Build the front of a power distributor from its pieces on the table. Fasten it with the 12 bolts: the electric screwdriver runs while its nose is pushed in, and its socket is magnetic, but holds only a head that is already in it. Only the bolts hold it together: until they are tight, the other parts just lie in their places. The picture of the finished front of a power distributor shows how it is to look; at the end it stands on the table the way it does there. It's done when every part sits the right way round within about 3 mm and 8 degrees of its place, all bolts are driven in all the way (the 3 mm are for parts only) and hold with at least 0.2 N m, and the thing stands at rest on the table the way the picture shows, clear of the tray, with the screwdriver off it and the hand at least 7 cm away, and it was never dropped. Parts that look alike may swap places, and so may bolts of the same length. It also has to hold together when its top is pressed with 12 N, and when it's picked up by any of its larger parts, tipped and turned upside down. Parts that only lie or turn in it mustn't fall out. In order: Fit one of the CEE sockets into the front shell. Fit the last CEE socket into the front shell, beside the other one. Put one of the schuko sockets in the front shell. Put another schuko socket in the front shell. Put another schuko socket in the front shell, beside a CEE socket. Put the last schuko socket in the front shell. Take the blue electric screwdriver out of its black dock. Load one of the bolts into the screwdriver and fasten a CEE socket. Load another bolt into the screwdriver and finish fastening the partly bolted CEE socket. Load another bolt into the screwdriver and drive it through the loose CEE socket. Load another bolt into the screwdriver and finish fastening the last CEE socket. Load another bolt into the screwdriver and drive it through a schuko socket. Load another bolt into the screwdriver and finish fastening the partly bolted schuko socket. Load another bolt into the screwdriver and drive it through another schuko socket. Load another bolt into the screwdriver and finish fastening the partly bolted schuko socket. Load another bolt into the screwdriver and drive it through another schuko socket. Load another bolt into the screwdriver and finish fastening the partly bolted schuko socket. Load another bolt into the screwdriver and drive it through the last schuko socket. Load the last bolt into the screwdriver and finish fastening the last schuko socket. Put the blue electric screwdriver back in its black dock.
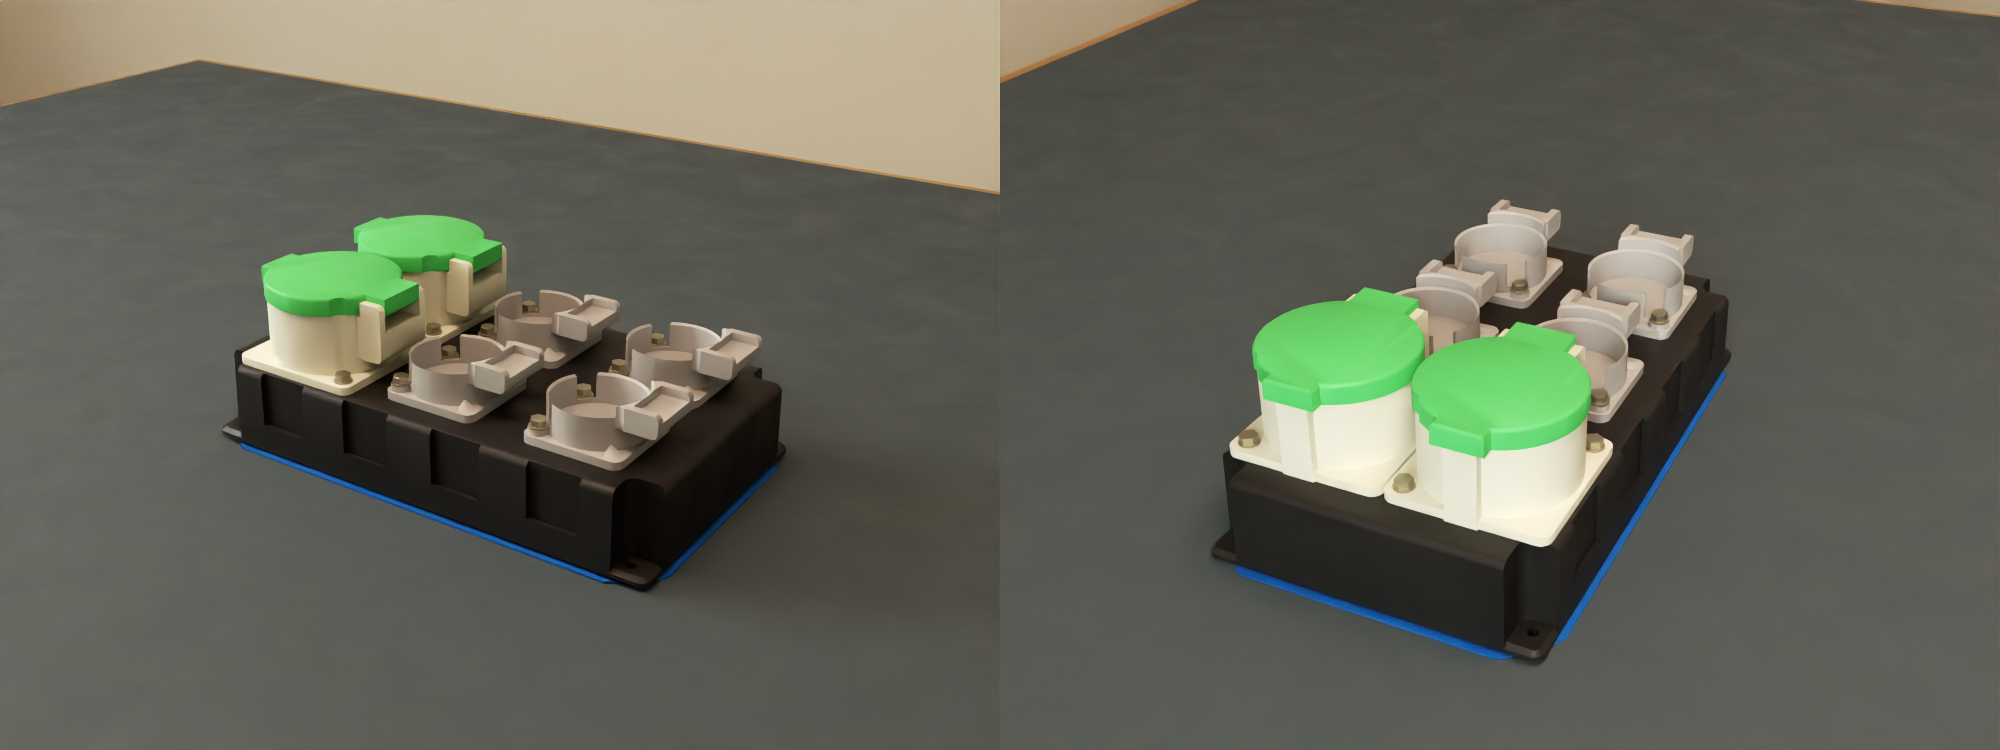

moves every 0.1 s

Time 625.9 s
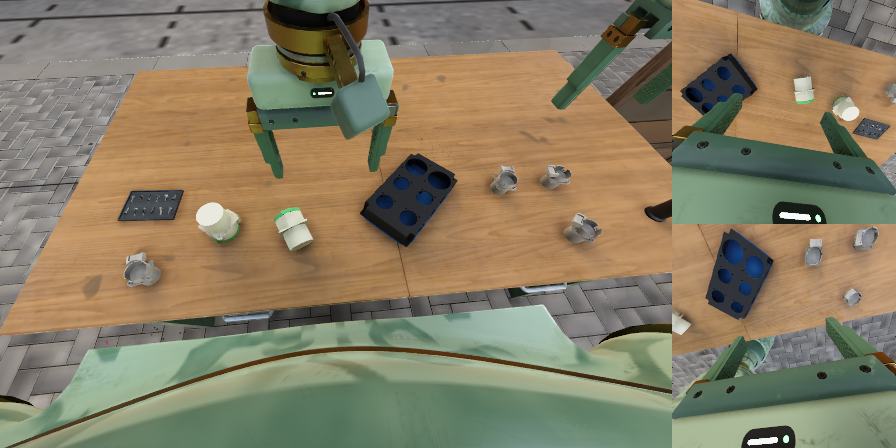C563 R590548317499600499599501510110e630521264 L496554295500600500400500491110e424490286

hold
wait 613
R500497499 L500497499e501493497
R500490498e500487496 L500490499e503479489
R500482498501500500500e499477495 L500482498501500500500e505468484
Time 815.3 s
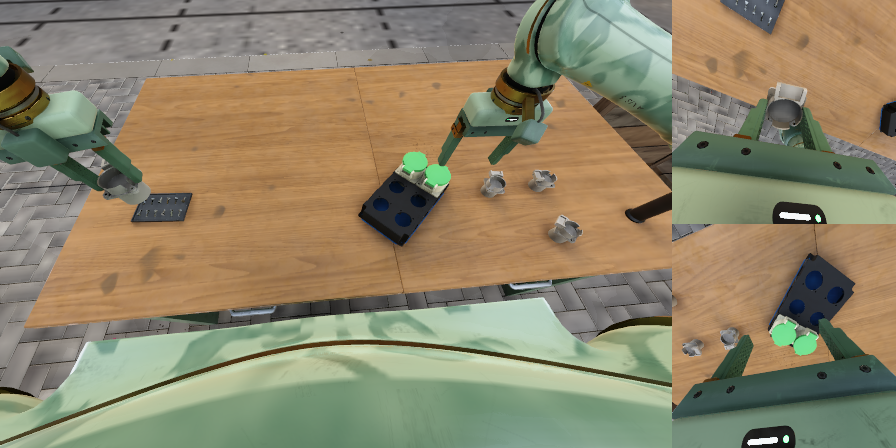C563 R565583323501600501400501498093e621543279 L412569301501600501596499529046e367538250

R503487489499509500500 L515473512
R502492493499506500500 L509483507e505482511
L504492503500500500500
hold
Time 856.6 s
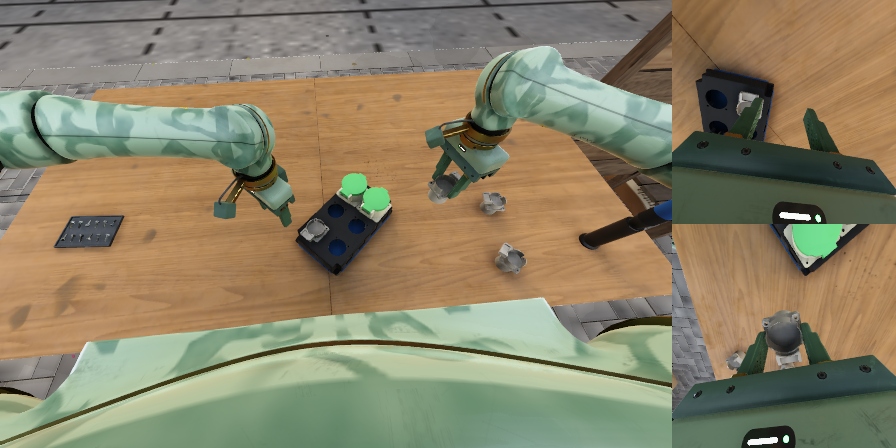C563 R557599319498600496466504594046e619548280 L466607307499600499424500565059e398537288

R469493486498537499500 L478487498
R466495486498536499500 L478487498
R465496486498536499500 L478488499500500500500
R464498486497537499500 L478487500
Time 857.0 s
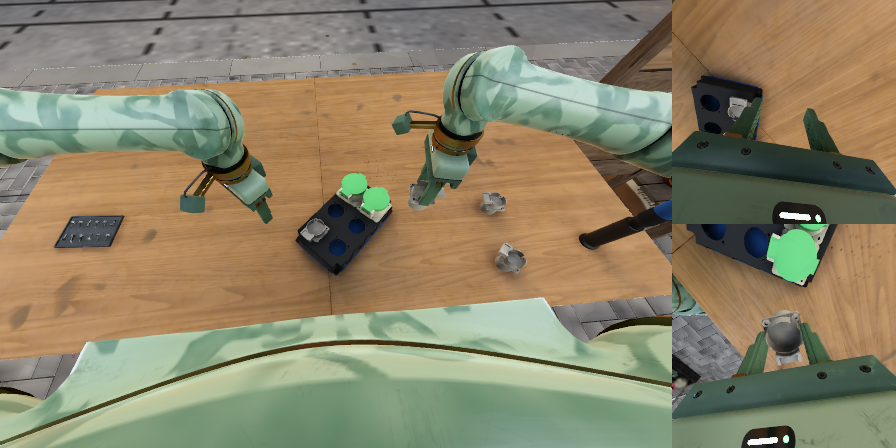C563 R543597313498600494519507598046e613545288 L456601306499600500424499565059e390534282

R462500485497537499500 L477487500
R461501485498536499500 L476487499
R462500484498536499500 L476487499
R463500484498537500500e473497518 L476487499
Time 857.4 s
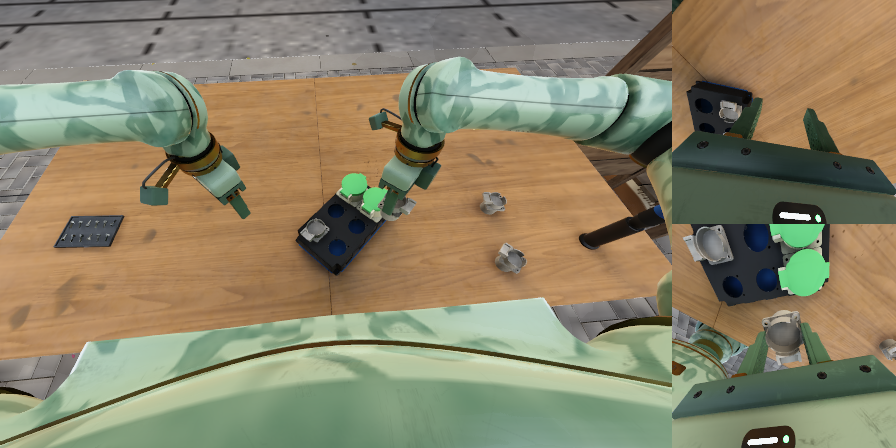C563 R528597307497600492566508575046e602543298 L446596306499600500424500565059e382530275

R465500485498537500500 L477487500
R467500486498537499500 L478487500500500500500
R470501487497536499500 L478487500
R473504487497536499500 L478487499
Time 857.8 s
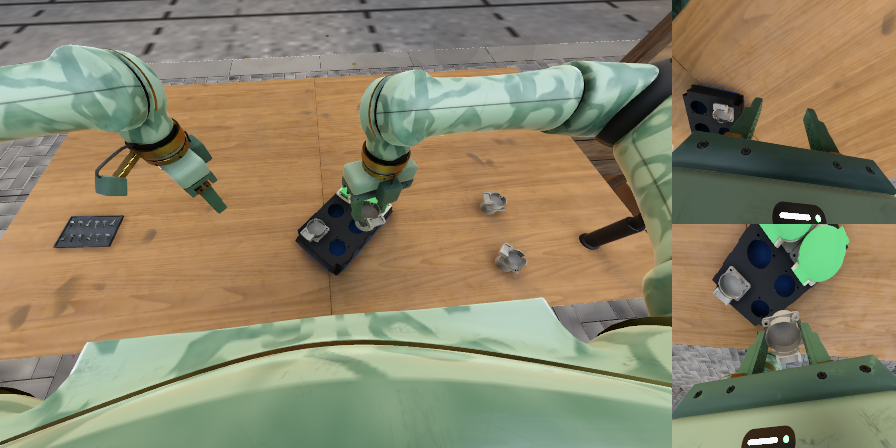C563 R514598301494599491595508531046e590540304 L437590306499600500424500565059e376528268

R476506488497537498500e478499508 L478487498
R479507490497536498500 L478486498
R483509492497536498500 L478486499
R486510493497536498500 L478487500
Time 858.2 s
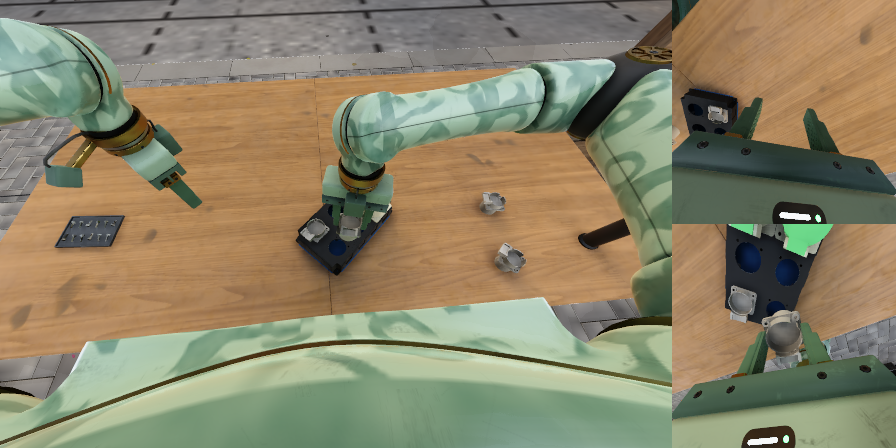C563 R506602297493599490597504478046e581540308 L427585306499600500424500565059e371526261

R488513494497535498500 L479487500
R490517495497532499500 L482488499
R492522495498526499500 L484490499
R495526497499517499500e494519499 L487492500
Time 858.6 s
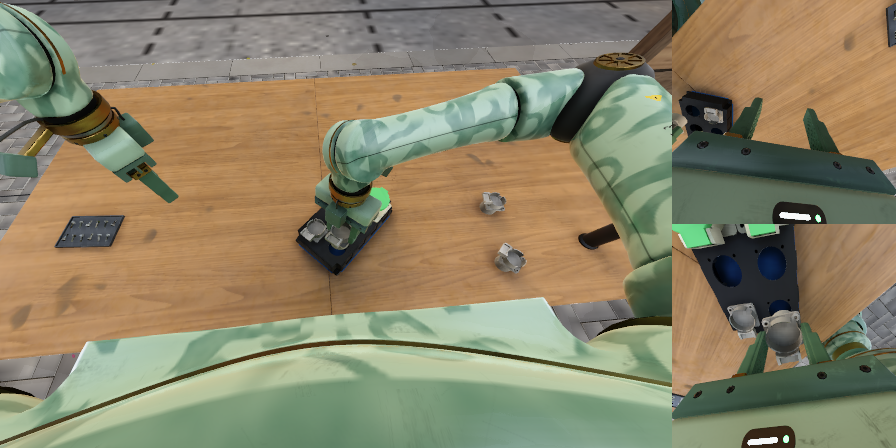C563 R502609295492599490582501442046e577542309 L421581306499600500424500565059e368525255

R496524498499509500500 L490494500
R498518498500504500500 L494496500
R499510499 L497497500501500500500
hold
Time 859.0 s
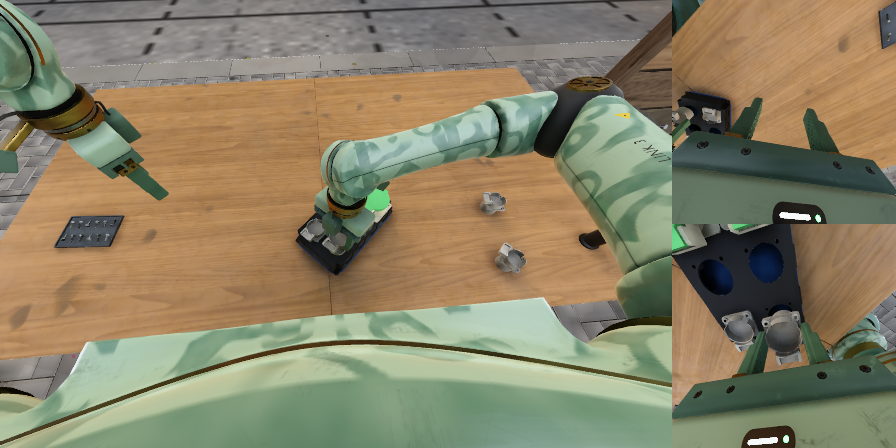C563 R501617294491599490576500435046e575547308 L417579306499600500424499565059e367525252

R500500499
hold
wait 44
R500500500
R500502501
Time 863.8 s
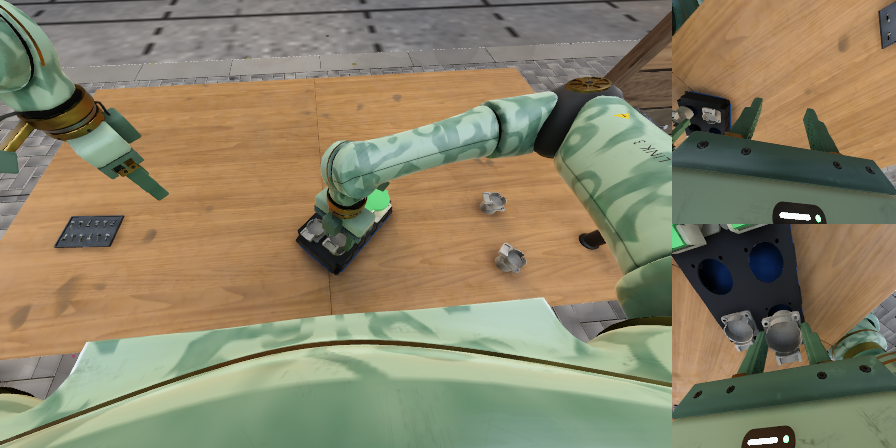C563 R501617294491599490576500435046e575548308 L418579306499600500424499565059e367525252

R500504502
R500505501
R499505501
R499504500501500501500
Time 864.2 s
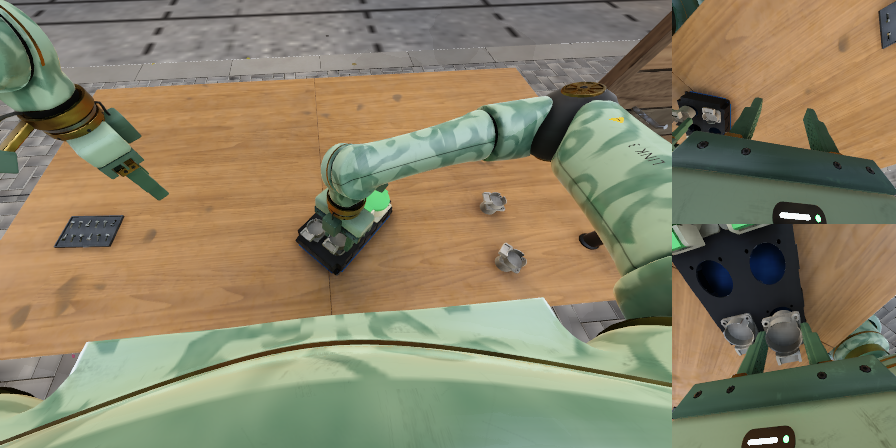C563 R500619295491599490576500435046e575549308 L418579306499600500424499565059e367525252

R500503499
R501502500
R501502501
R502502502
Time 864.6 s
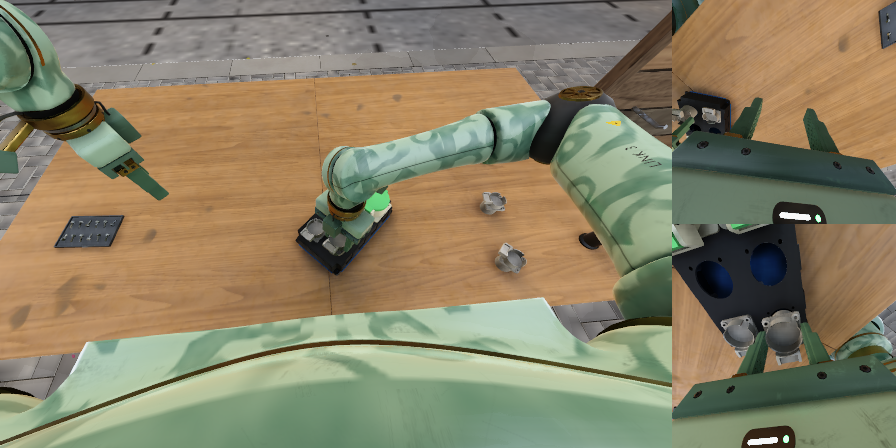C563 R500620295491599491576501435046e575550307 L418579306499600500424499565059e367525252

R503502502
R502502501501500499500
R501502500502500497500
R500503499504500496500
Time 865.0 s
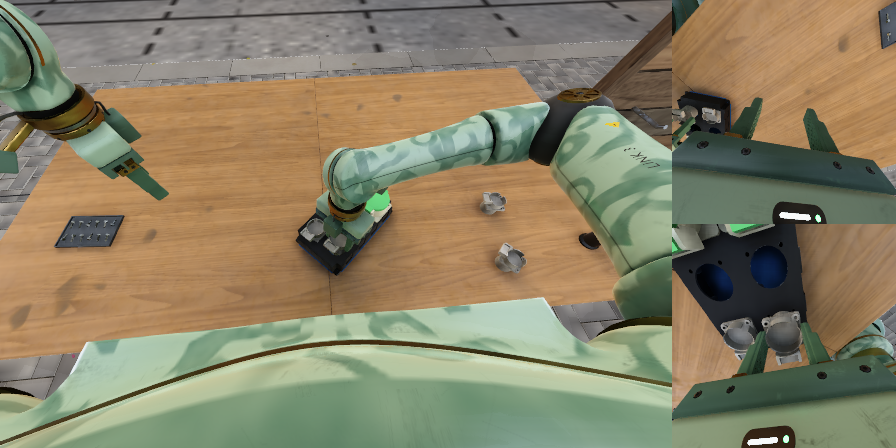C563 R501621296492599492576501435046e575550307 L418579306499600500424499565059e367525252

R500504499505500496500
R499504498504500496500
R497504497503500497500e480479507
R498505497503500497500e474462510
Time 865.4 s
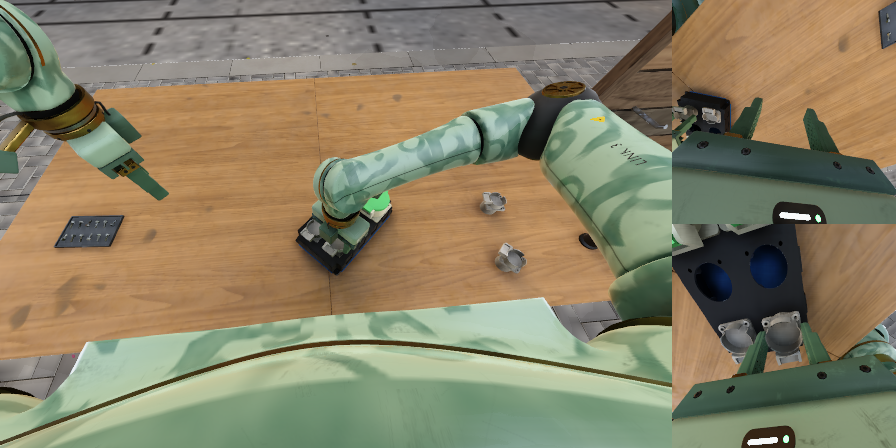C563 R500624295497600498576501435046e569547309 L418579306499600500424499565059e367525252

R500504499502500498500e480469507
R501504499
R501505499
R501505499
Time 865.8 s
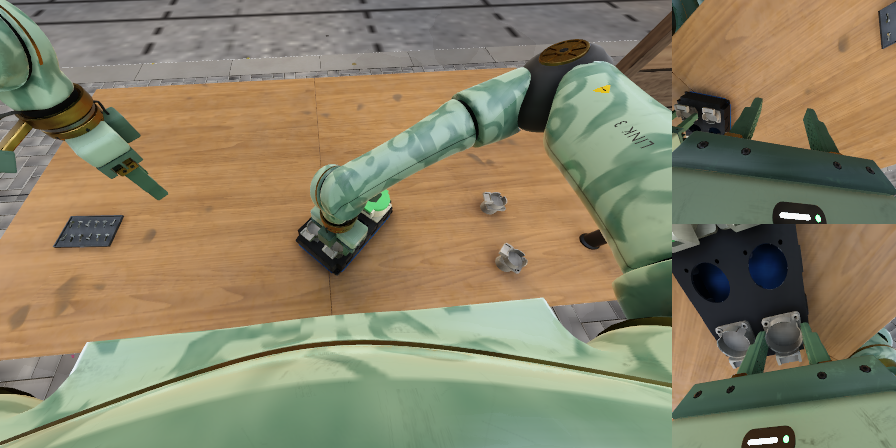C563 R500625295499600500576501435046e564539311 L418579306499600500424499565059e367525252

R501505499
R501505500
R501504500
hold
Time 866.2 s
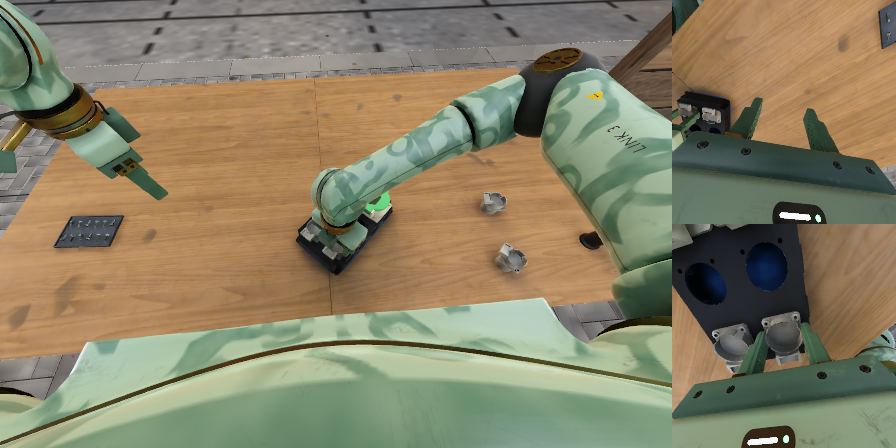C563 R500627295498600500576501435046e564541310 L418579306499600500424499565059e367525252

hold
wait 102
R501500500500500500515
R501500500500500500513
hold
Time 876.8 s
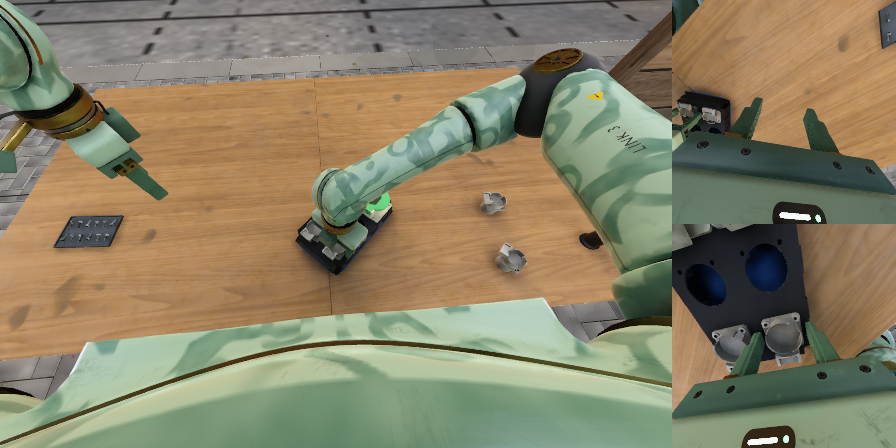C563 R501628295499600500576501435059e564541310 L418579306499600500424499565059e367525252

R500500499
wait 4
R500496500
R501490499
R506483500500497500500
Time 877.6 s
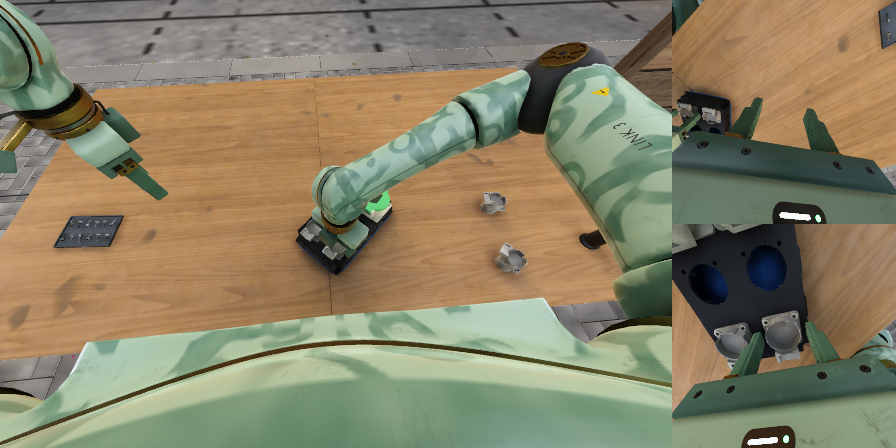C563 R501625294498600500577501436059e565540310 L418579306499600500424499565059e367525252

R513476502500493500500
R524476507500486500500
R536482512501479499500
R545490515501475499500
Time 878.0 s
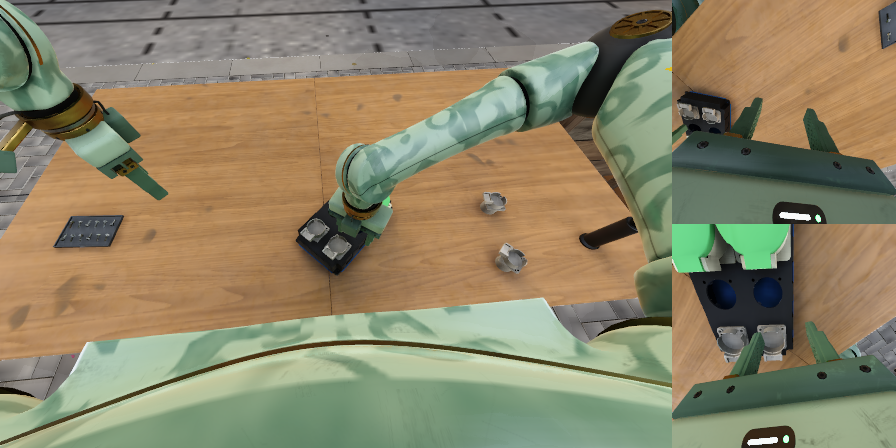C563 R513617298499600500589501455059e576533309 L418579306499600500424499565059e367525252

R550496516500473500500
R552499516500472500500
R552500515500472499500
R551500514500472499500
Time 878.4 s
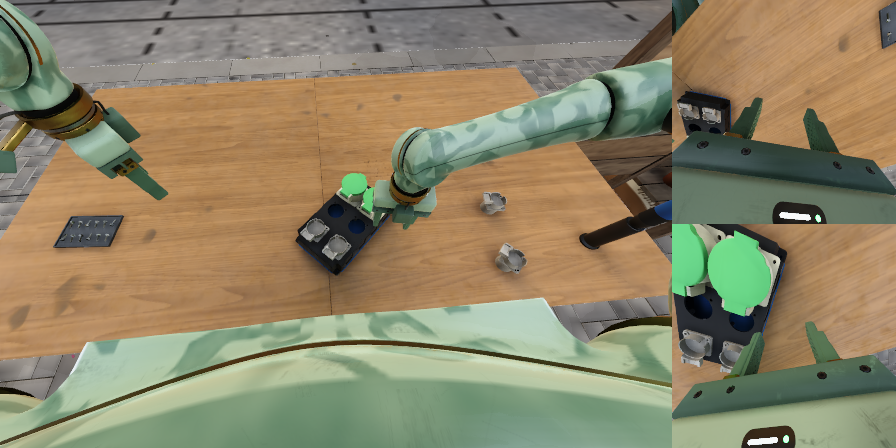C563 R534616305498600499600502494059e598532301 L418579306499600500424499565059e367525252

R550499514500472499500
R550499515500472499500
R549498516501472499500
R549498517501471499500
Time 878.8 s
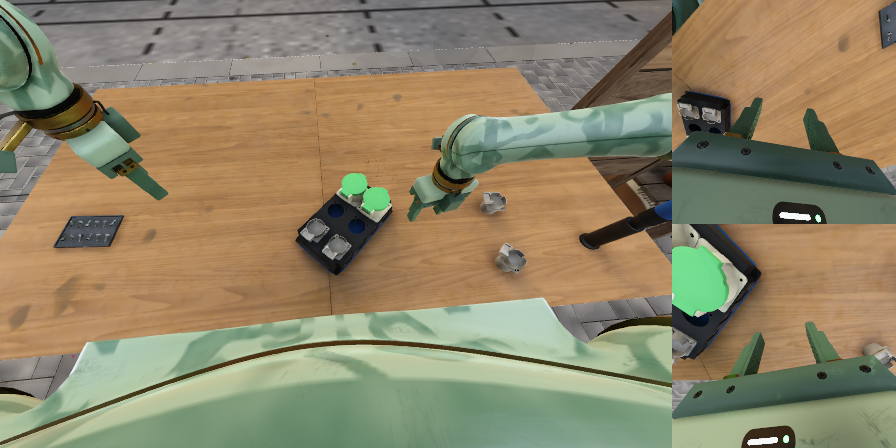C563 R555615312498600499594502534059e615533288 L418579306499600500424499565059e367525252

R551499516500471499500
R551500515500472500500
R552500514500472500500
R552500515501472499500
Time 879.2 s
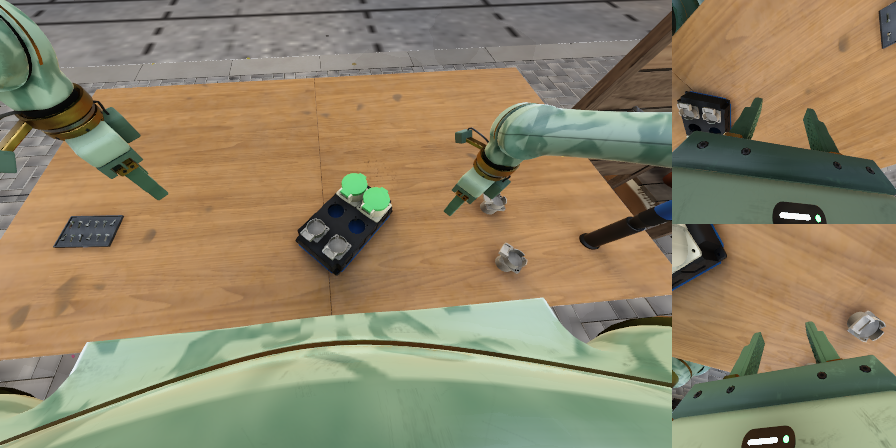C563 R576615319498600499573502569059e626534275 L418579306499600500424499565059e367525252

R552501517501471499500
R551501517500471499500
R551500515500472499500
R549502514501473499500
